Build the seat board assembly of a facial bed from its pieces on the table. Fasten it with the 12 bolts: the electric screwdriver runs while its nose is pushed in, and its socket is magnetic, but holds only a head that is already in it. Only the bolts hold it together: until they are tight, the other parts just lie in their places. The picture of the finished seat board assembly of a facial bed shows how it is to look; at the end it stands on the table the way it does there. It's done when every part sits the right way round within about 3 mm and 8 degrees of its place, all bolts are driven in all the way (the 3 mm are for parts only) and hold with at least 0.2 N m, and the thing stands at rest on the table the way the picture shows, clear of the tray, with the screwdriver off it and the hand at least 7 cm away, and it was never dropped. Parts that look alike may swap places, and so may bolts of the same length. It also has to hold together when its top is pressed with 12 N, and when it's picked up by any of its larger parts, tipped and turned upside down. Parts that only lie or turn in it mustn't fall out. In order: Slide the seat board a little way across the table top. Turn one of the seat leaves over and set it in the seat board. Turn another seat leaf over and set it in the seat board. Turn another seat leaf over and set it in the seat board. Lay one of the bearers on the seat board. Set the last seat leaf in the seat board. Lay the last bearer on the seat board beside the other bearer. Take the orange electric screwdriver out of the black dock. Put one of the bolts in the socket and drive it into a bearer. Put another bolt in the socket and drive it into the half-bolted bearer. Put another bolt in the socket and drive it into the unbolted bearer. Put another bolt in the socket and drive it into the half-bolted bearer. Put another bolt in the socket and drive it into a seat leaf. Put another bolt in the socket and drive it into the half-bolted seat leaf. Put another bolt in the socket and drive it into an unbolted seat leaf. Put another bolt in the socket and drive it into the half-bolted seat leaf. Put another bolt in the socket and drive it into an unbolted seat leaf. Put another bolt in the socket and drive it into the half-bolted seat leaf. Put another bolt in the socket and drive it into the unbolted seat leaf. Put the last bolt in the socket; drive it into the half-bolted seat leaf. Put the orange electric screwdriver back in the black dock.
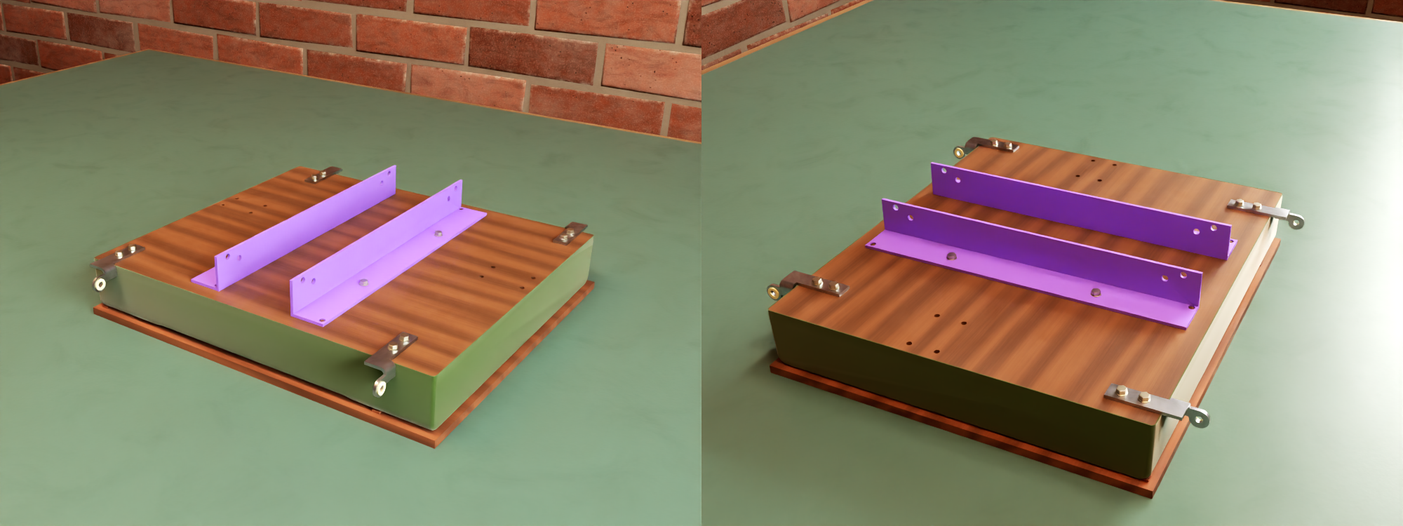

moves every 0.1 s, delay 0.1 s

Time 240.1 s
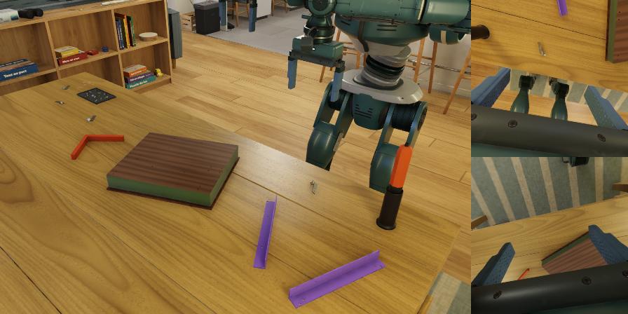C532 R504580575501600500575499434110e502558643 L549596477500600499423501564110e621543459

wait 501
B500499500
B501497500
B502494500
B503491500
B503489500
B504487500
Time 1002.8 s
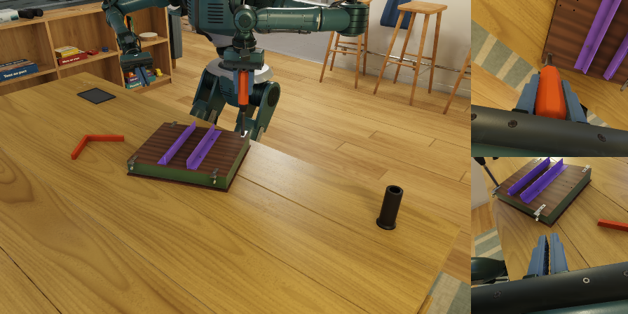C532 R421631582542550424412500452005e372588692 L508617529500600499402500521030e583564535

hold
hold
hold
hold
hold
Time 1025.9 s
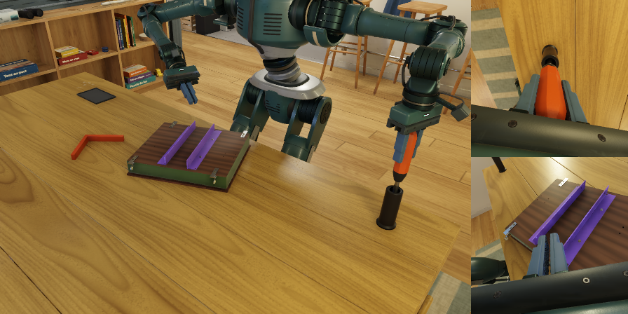C532 R467631544542551424412500452005e418588654 L596620439501600499414500449030e634568503

L500513500
L500508500
L499506500
L500505500
L500504500e500504500
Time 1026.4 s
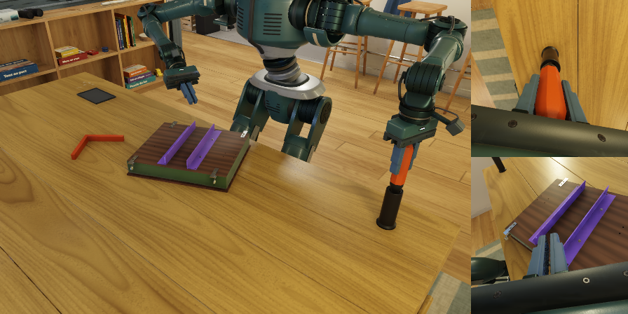C532 R467631544542550424412500452005e418588654 L596627439501600499414500450030e634568503

L501503501
L501502501
hold
hold
hold
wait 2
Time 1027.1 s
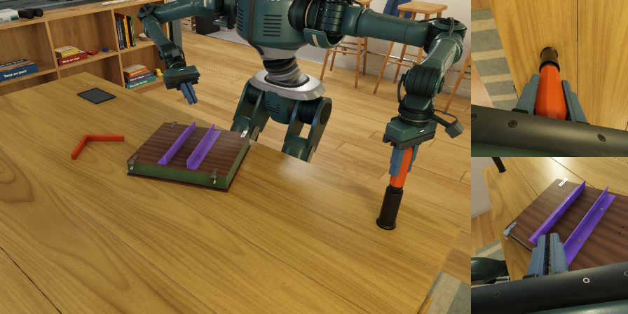C532 R467631544542550424412500452005e418588654 L596628439501600498414500450030e635569503

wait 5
R500497501505500503500
R500494501510500506500 L501503502501500500515
R498489502518500510500 L501503502501500500506
R496485504527500515500 L501502501501500499513
R495481505532500518500 L500498499
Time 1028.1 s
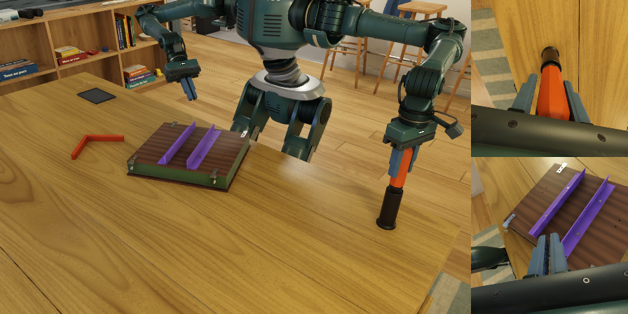C532 R466628545535569437412501452005e416588649 L597629439501600499414500450036e635569503

R495479506533500519500e488480425 L500496499
R496478508533500519500 L499488500
R496479508531500518500 L500479500
R497482507524500514500 L500471500
R498487505517500509500 L500465500
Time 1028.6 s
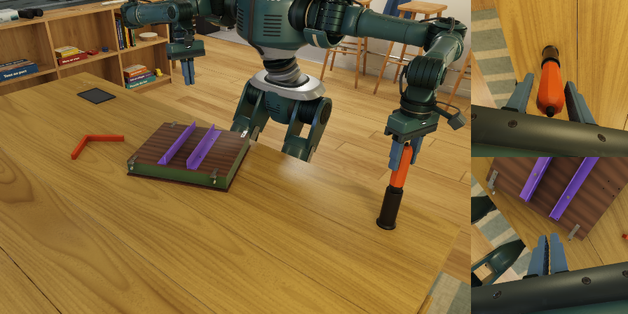C532 R464616548506599487412499452005e412578613 L597622439501600499414501450046e635569503

R498493503509500505500 L499463500
L500465500
R500500500 L500474500
L500483500
L500492500
